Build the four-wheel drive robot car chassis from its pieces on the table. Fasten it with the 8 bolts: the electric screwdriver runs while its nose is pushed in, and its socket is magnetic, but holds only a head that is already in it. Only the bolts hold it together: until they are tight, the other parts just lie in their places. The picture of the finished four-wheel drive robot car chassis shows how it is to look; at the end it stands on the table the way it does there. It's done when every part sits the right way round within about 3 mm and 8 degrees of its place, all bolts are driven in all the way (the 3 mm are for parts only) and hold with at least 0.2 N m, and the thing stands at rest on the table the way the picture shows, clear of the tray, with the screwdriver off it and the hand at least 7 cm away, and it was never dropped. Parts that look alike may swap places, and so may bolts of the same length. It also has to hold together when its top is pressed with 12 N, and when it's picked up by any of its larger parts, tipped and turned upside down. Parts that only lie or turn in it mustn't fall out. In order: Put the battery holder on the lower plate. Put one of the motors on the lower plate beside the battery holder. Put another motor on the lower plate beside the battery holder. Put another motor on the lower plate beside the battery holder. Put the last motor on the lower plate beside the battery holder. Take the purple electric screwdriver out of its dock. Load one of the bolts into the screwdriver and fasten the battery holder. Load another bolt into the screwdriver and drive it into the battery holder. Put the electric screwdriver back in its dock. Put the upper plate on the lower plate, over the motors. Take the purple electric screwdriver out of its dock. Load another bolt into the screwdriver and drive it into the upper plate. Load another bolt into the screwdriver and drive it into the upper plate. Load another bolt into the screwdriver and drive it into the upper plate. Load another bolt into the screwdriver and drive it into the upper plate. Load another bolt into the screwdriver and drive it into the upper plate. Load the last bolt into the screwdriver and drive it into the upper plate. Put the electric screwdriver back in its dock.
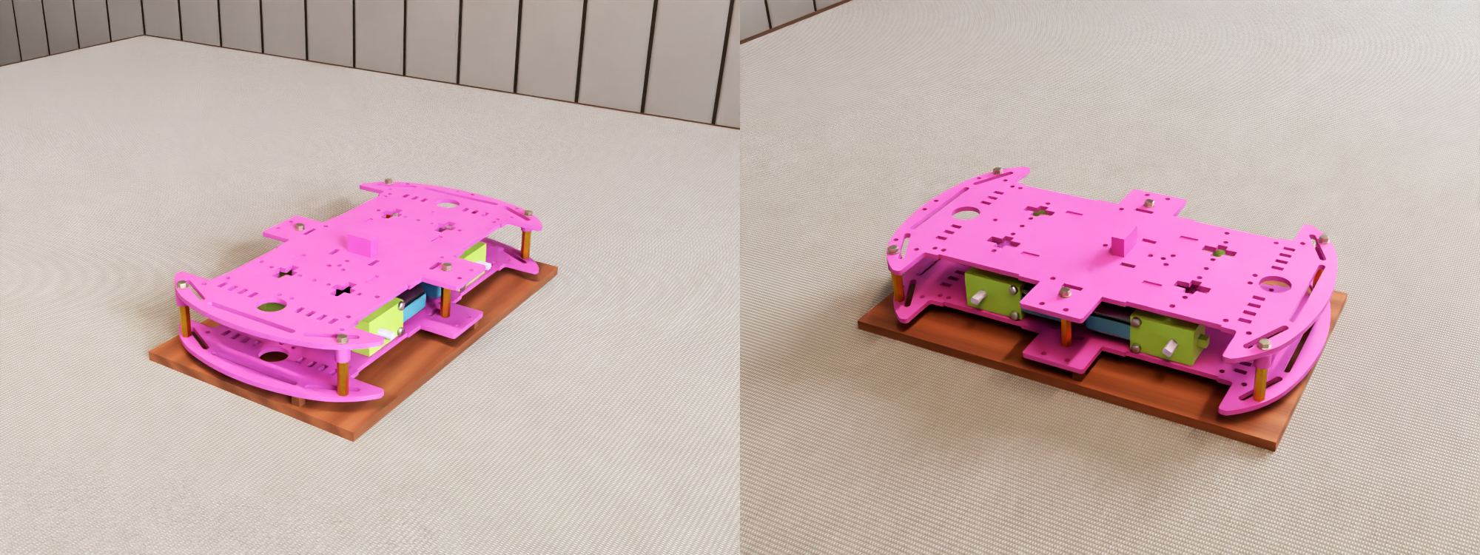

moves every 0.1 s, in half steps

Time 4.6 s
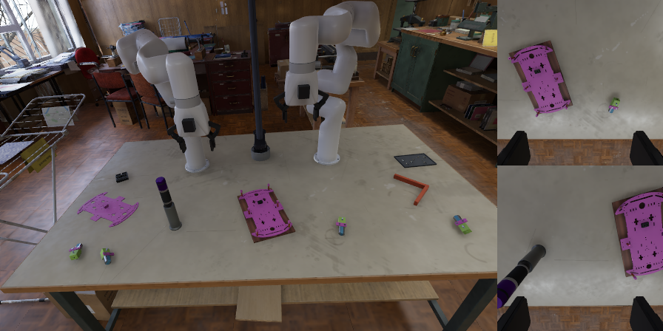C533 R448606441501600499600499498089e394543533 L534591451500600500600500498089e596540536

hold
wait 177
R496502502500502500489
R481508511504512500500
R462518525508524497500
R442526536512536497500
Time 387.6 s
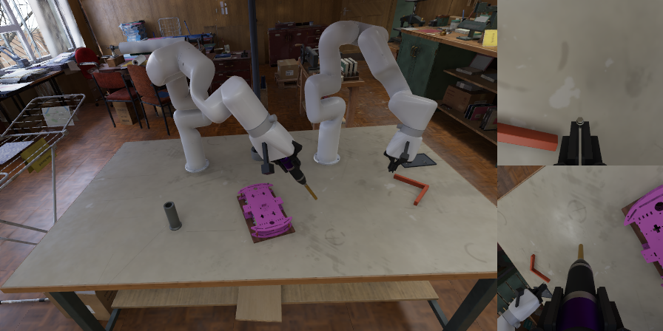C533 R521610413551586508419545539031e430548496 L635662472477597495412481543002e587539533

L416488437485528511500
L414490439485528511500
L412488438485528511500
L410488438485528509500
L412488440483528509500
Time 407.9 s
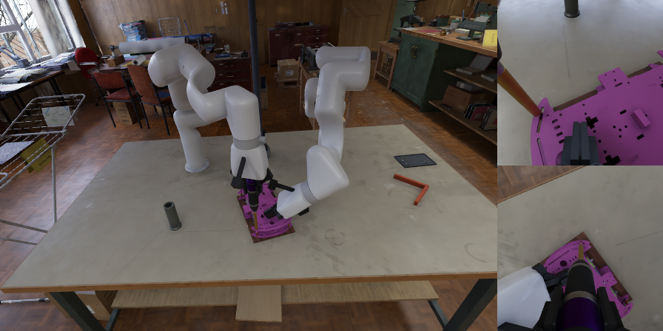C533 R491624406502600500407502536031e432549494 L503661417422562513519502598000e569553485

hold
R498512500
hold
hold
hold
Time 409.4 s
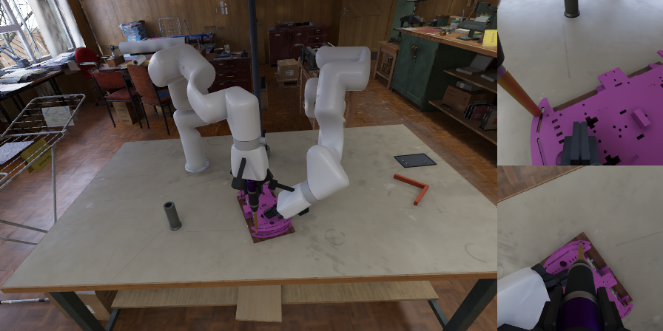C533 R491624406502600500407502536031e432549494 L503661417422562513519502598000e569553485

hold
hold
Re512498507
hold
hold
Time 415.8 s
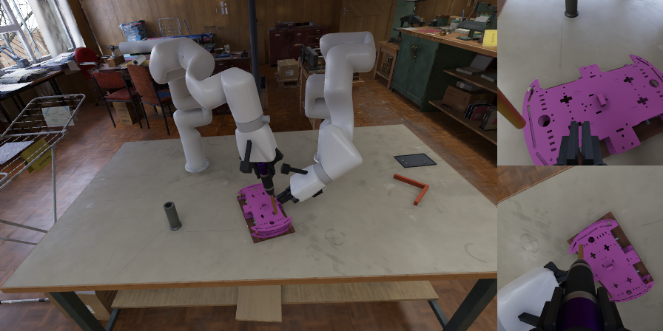C533 R502611408518598502408516536031e432548497 L515651424424564510509496600003e576544500

R567496518506500466500 L593482550515482491500
R565496518506500466500 L588484552515482491500
R559496514506502468500 L588486554515480491500
R549494515504502474500 L590492556515480491500
R535494512501500484500 L592494554517480491500
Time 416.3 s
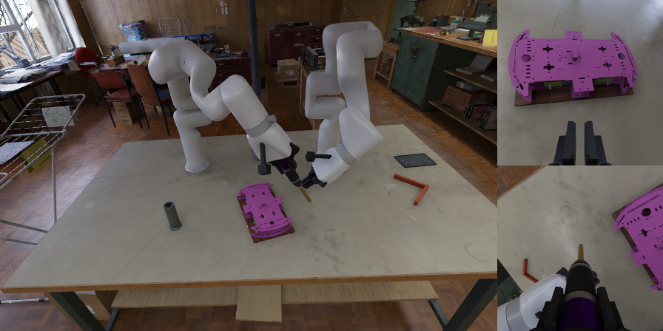C533 R520610413548587508417542538031e432548497 L541647439428570504488481598008e584539520

R514496503499500492500 L594492552519480489500
L589494550519480489500
L589500550519476489500
L583504551519478487500
L587502548521478487500
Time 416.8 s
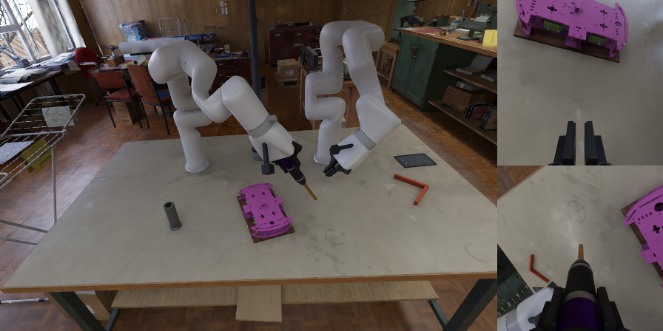C533 R521610414551586508419545538031e432548497 L563646452434575502468469590008e586540538

L591500548521476487500
L597502550521476487500
L600504552521476485500
R500498500 L598506552521474485500
L594510552521474483500
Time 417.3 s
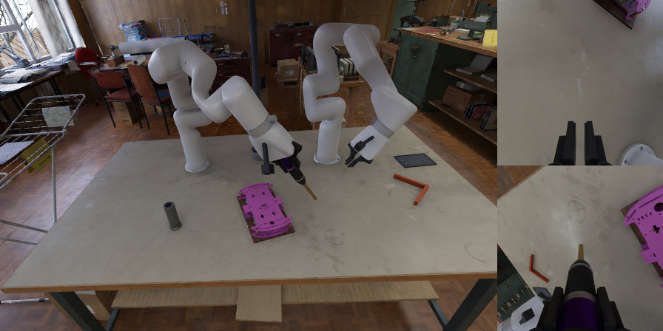C533 R521610414551586508419544538031e432548497 L590647466444583502443459571008e582542547

L590514552523474482500
L592516554523472482500
L592518554523472482500
L590516552523474480500
L587516548521474481500
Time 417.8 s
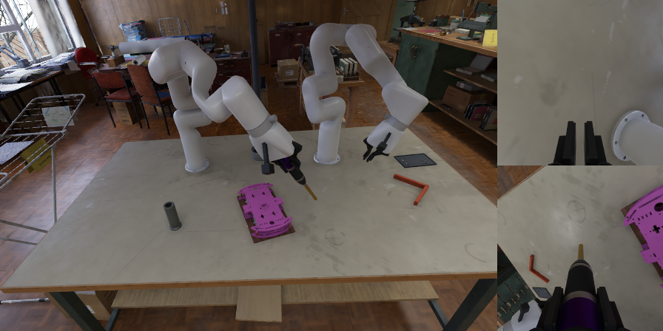C533 R521610414551586508419545538031e432548497 L613651480455589506422458546008e579541546

L589516550521472479500
L589518550521472477500
L594518552522472475500
L592520554522472475500
L594522554522472475500
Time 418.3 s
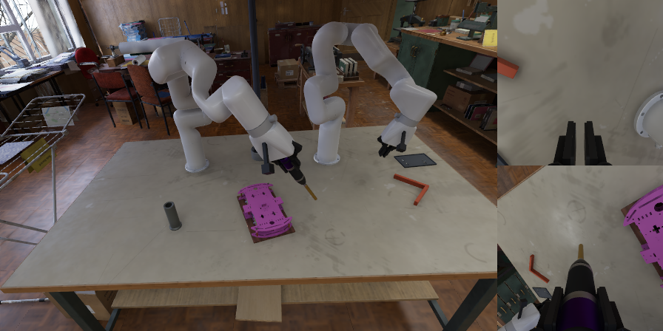C533 R521610414551586508419544538031e432548497 L636656494471595513406469516008e581540539

L594526554520472473500
R500498500 L591528550520472473500
L591528550520472471500
L585532547520474473500
L579536543519476477500
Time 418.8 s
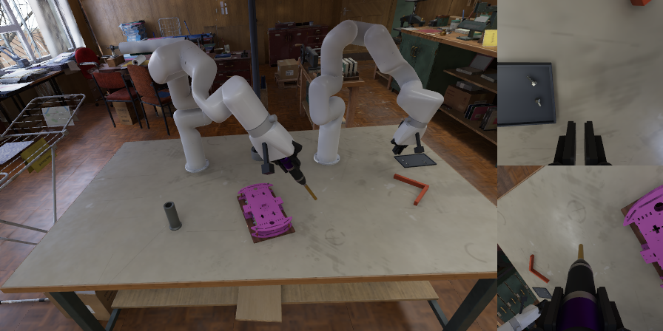C533 R521610414551586508419544538031e432548497 L657663506486596524401488490008e590539527

L562542532513482481500
L539542516
L514534503504498494500
L506518500
hold
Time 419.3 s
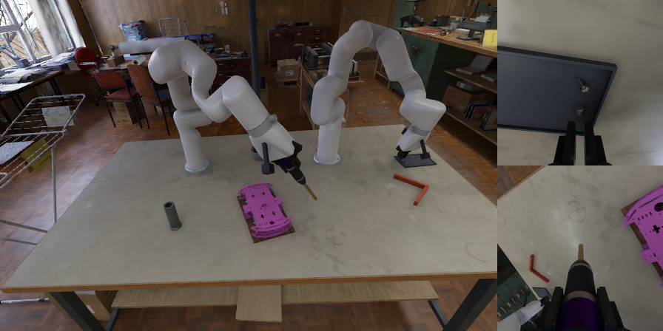C533 R522610414551586508419544538031e432548497 L667672512493595530402500479008e600541518

L500500500
hold
hold
hold
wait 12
L502506498504500502500
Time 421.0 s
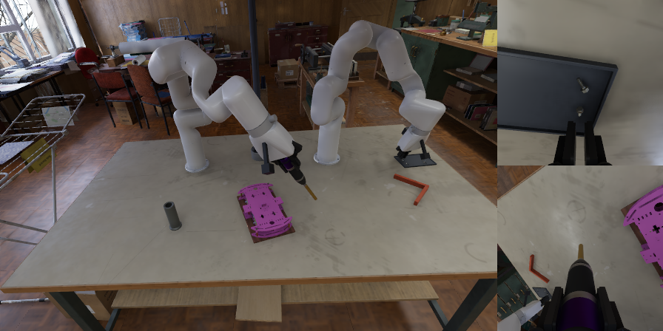C533 R521610414551586508419544538031e432548497 L667672512494595530402501479008e600541518

L502512496508500503500
L502512494508502503500
L502506500
L502504500
L498504500
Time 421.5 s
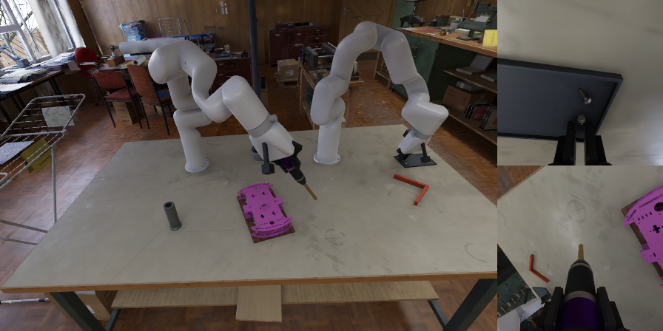C533 R521610414551586508419544538031e432548497 L668674511492593535402500480008e603542514

L498504500
L500502498
hold
L500502498500500500495
hold
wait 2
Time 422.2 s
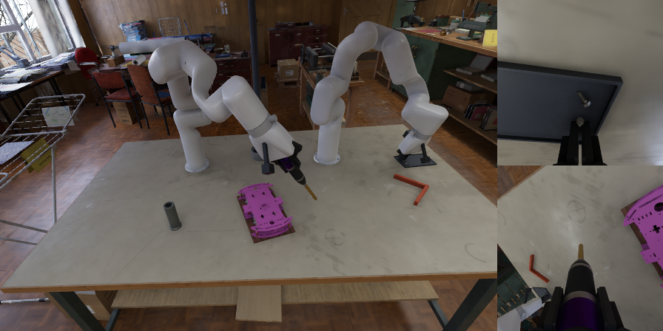C533 R521610414551586508419544538031e432548497 L668675511492593535402500479003e603542514

L500502500500500500494
hold
hold
L500494500
L500484500
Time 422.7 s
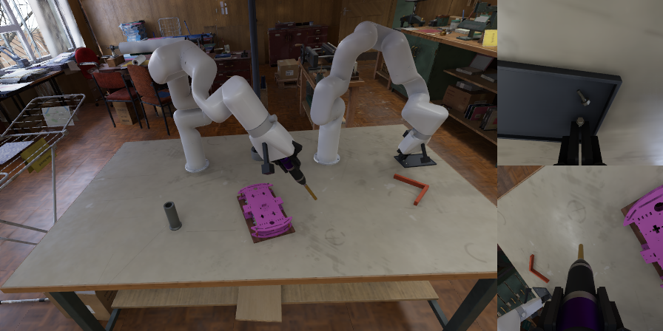C533 R521610414551586508419544538031e432548497 L668674511493593535402500479002e603542514

L500478500
L500480500
L500488500
hold
hold
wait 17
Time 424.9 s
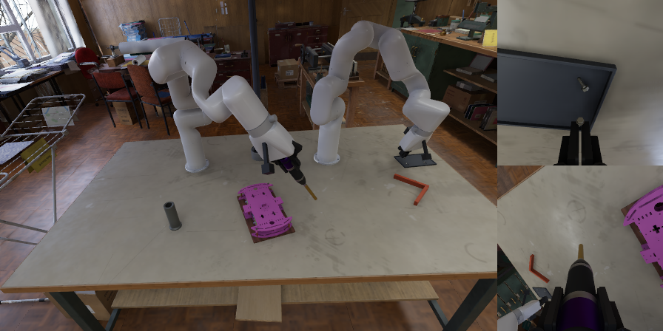C533 R521610414551586508419544538031e432548497 L668671511492593535402500479002e600541517

L496490498
L490470495498504502500
L473464478494512504500
L445476453489520509500
L426492435487528511500
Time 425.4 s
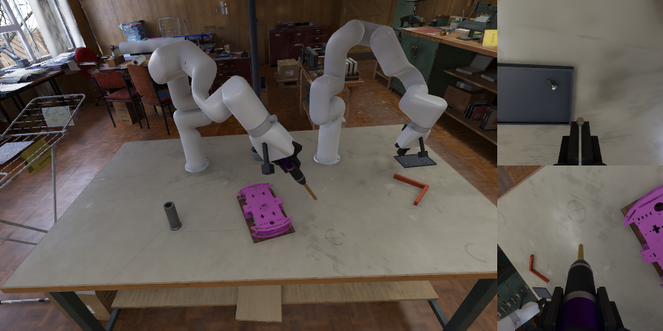C533 R521610414551586508419544538031e432548497 L659665504492595530401495490002e593539523

L423494427485530511500
L423494427483532513500
L423494431483530513500
L420492433483532513500
L416492435483532513500
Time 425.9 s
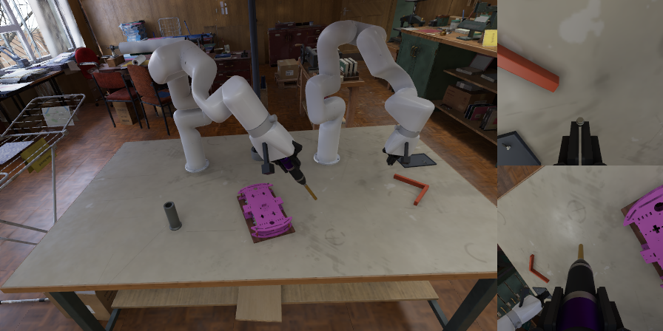C533 R521610414551586508419544538031e432548497 L639663485490598519403486521002e585539532

L418492435483530513500
L417492431483530513500
L417490427481532513500
L421490429481532513500
L421492431483530513500
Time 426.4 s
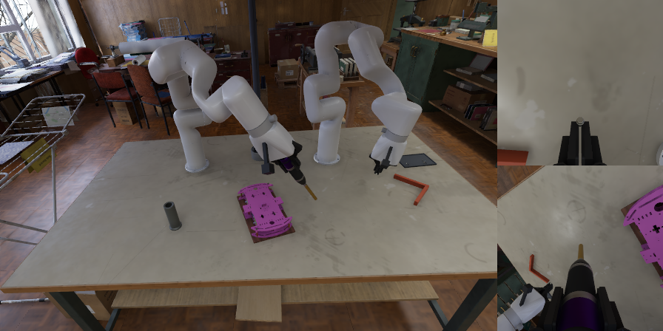C533 R522610414551586508419544538031e432548497 L619661469484598509414481548002e583539537

L417492431483530513500
L417492429483532513500
L419488429481532513500
L421486429481532513500
L421486431481532513500
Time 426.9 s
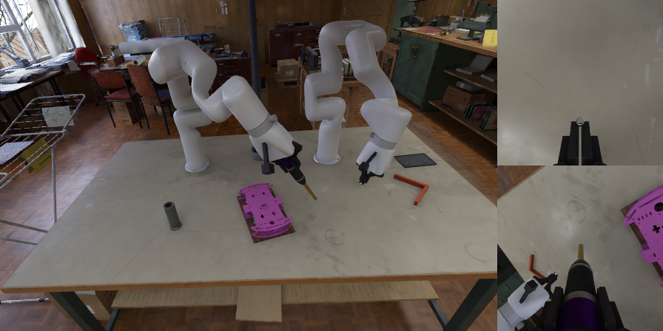C533 R521610414551586508419544538031e432548497 L595658449473596499436483575002e585539534

L421488429483530513500
L419490425483530511500
L415490423483532511500
L417492431483532513500
L418490433483530513500
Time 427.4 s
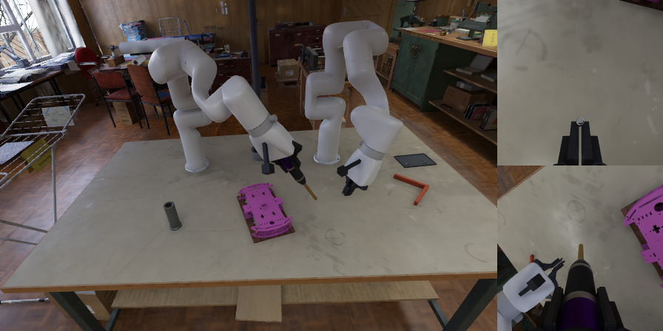C533 R522610414551586508419544538031e432548497 L576656432463593495460489591002e585539521

L416490435483530513500
L418490443485528511500
L423490457488520507500
L432490468492512505500
L447492481
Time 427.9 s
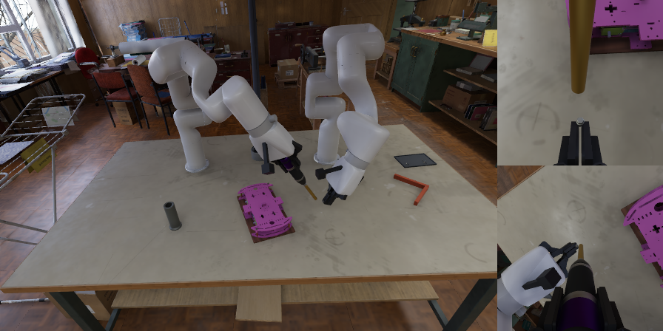C533 R522610414551586508419544538031e432548497 L553653419455589494481497598002e581540511

L467496490
L486496497
hold
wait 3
L500500500
hold
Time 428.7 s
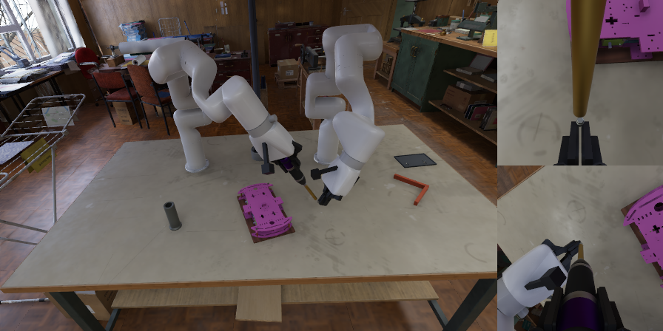C533 R522610414551586508419544538031e432548497 L550652418454589493481497598002e581540510

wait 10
L498496498498500500500
L494490496496502500500
L492484497
L492484499498502500500
L496484498
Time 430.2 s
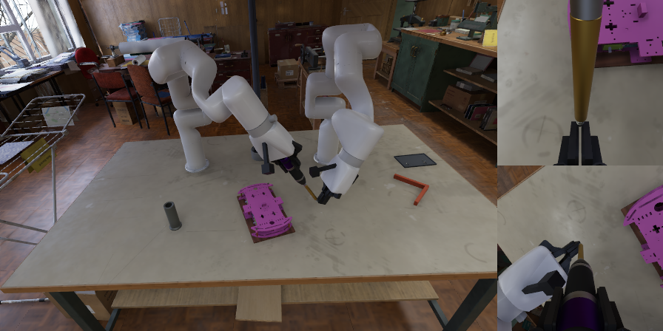C533 R521610414551586508419544538031e432548497 L549650418454589492481499598002e581540512

L496490498
L498494496498500500500
hold
L500498500
hold
L500498500
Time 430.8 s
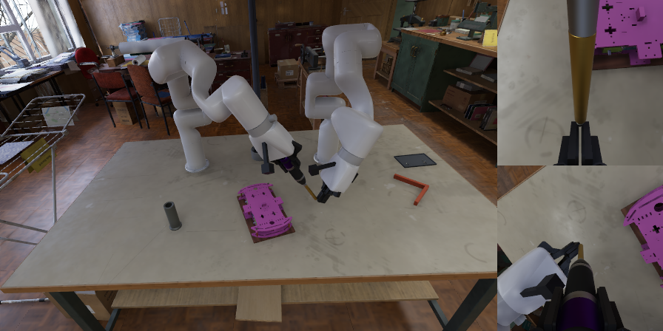C533 R521610414551586507419545538031e431548497 L549648418454589491482500598002e581540513

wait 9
L500500500
L500502500
L498500500
R500498500498496498500 L498498500
R500498500488476497500
R500498500476456496500
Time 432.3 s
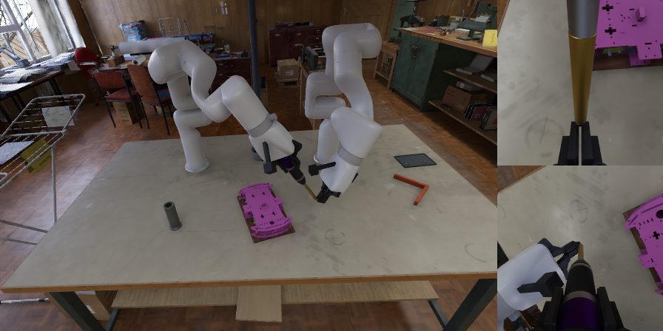C533 R521610414551586508416548525031e431548497 L548648418454589491482500598002e581540513

R502500500470448494500 L500498498
R500500500470448494500
R500500500472450494500
R498498500472448494500 L502498500
R500498500470448496500
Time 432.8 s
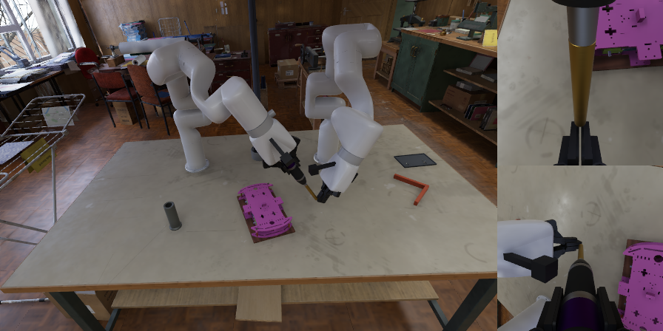C533 R521610414551586508418551475031e430548496 L548648417454588492482500598002e581540513

R500498500470448496500 L504498498
R498500500472448496500 L502500498
R498498500476458496500
R498498502490482499500
R500496502504506502500 L500498498
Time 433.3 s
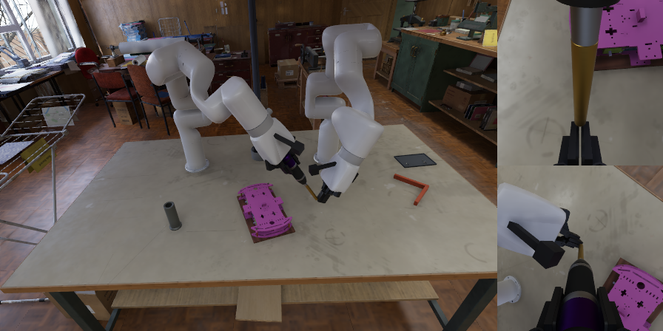C533 R521610414551586507436544437031e429548496 L549648417454588492482500598002e581540513

R500498500510514501500
R500500498510512501500 L500498500
R500500502
hold
hold
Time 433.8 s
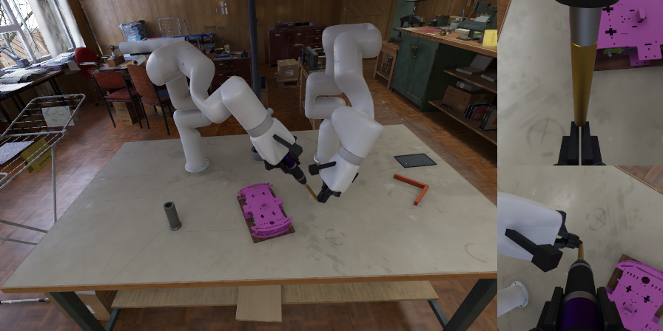C533 R521610414551586507431546445031e430548496 L548647417454588492482500598002e581540513

hold
R500500500
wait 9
L500498498
hold
hold
L500500498500500500514
L500500498500500500507
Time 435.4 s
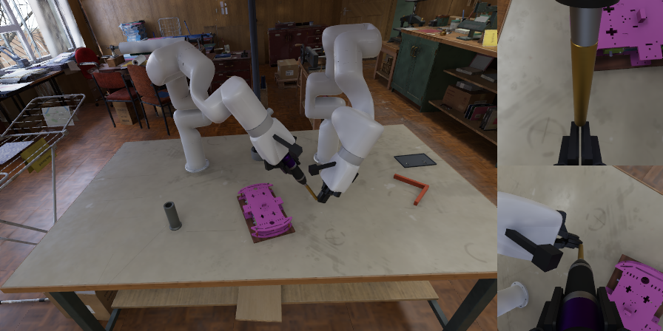C533 R521610413551586507430546445031e430548496 L548647417454589492482500598002e581540512

hold
R500498500502500500500
R498494498 L500498502
R494486498 L506488502
R490476499 L514478501
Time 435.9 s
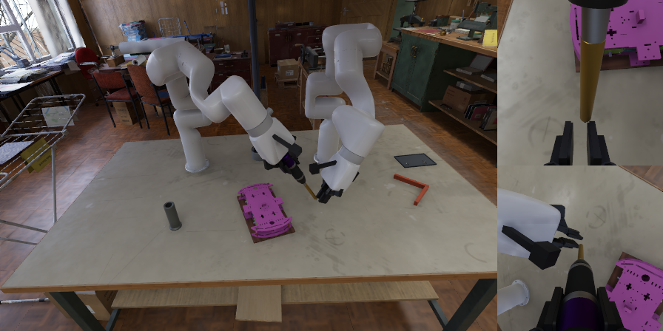C533 R521609414550586509430546445031e430548496 L549646417454589492482500598013e581540513

R486472497 L516474501
R488478499 L512478503
R492488499
hold
hold
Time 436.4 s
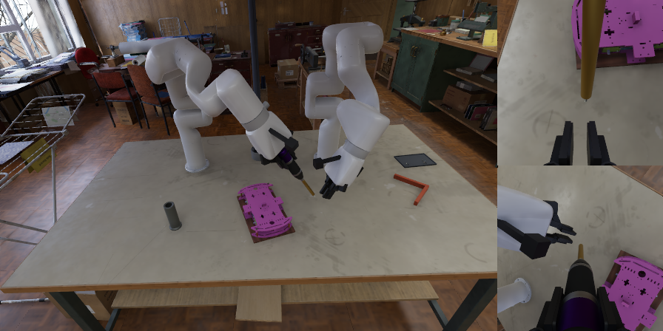C533 R519605414551586508430546445031e429547497 L551642417454589492482500598013e582539516

hold
hold
L500498500
hold
hold
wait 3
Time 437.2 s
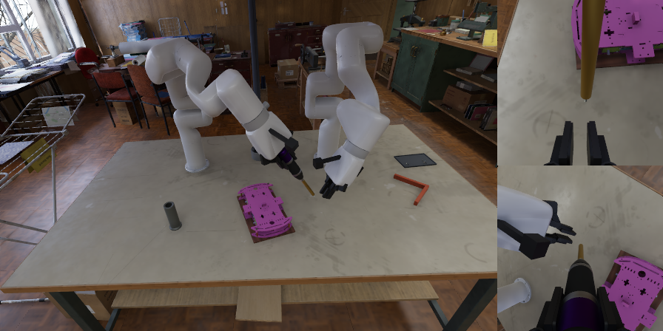C533 R519605414551586508430546445031e429547497 L551642417454589492482500598013e582539516

hold
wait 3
R498498500 L498502500500500500487
R487500511500508504500 L482502507500502502500
R474502528503516508500 L463506518500506506500
R461504547505526514500 L442510526501510508500
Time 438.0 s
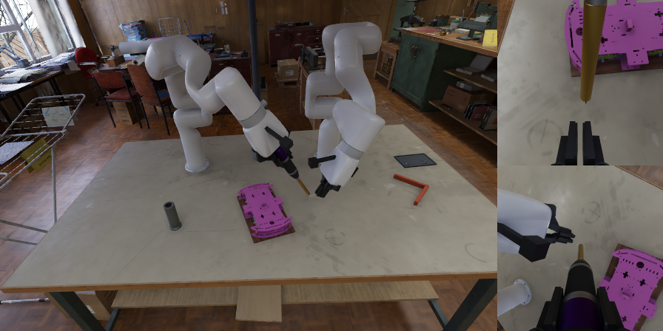C533 R516605416549587506426545450031e428545502 L548642419453588493484500599005e582539516

R448508559507536520500 L430518531501514510500
R438508570507540522500 L412520536499516512500
R439508572508542524500 L406518540499516512500
R435512572510542523500 L407516542499516512500
R433512574510542523500 L412516542501516512500
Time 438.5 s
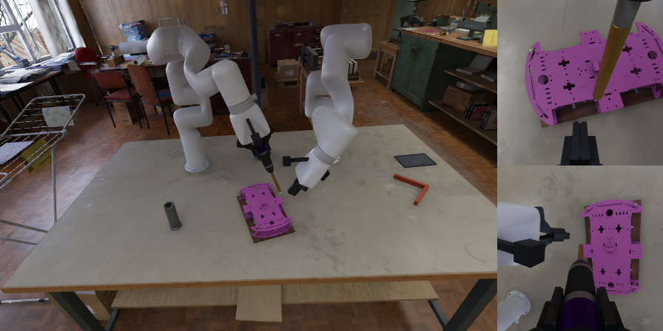C533 R499608436530595497405529487031e425539525 L523648429443582500499499600000e579540515

R431510577510542523500 L411516544501516514500
R433510576510542525500 L409512542499516514500
R435512576510542525500 L415516542499516512500
R439514574510540523500 L418518537499514512500
R448520563509536519500 L436530530501512510500
